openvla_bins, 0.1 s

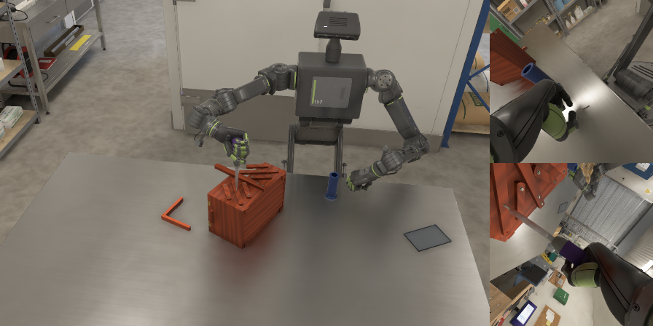R -6 -6 1608, 33 75 -57, 90 -7 43, 0, tips 35 62 103, 20 35 71, 6 35 70, -9 31 65, -21 38 55. L 468 111 2047, 1 73 68, 98 14 -17, 2, tips 17 -35 107, 19 -59 108, 7 -44 74, -10 -41 66, -21 -39 59. Base. Camera 2090, 1 -80 -60

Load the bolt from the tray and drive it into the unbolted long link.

128 128 128 128 128 128 0 128 128 128 128 128 128 127 128 128 128 128 128 128 128 128 128 128 128 128 128 128 4 128 128 128 128 128 128 128 128 128 128 128 128 128 128 128 128 128 128
